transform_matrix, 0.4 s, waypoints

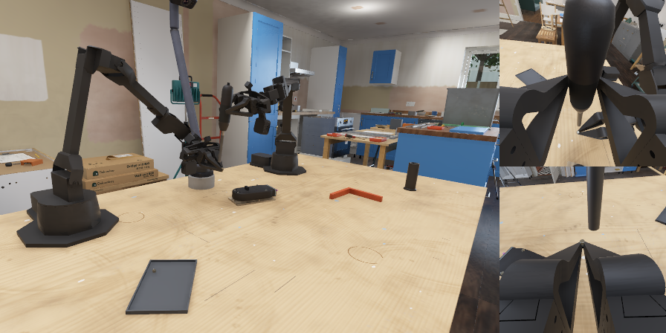R 209 -101 123, 88 3 -47, 3 -100 -1, 2. L 238 -108 300, -22 -93 -30, -98 19 12, 32. Camera 836 -689 337, -64 74 -23, 75 66 4
right matrix: 0.471 0.028 0.882 0.209 0.006 -1.000 0.029 -0.101 0.882 -0.008 -0.471 0.123; gripper: 0.002
left matrix: 0.055 -0.975 -0.215 0.238 -0.319 0.187 -0.929 -0.108 0.946 0.120 -0.301 0.300; gripper: 0.032

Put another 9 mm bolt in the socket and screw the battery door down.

right matrix: 0.471 0.029 0.882 0.209 0.008 -1.000 0.029 -0.101 0.882 -0.007 -0.471 0.123; gripper: 0.000
left matrix: 0.060 -0.972 -0.227 0.241 -0.313 0.198 -0.929 -0.097 0.948 0.127 -0.293 0.291; gripper: 0.021
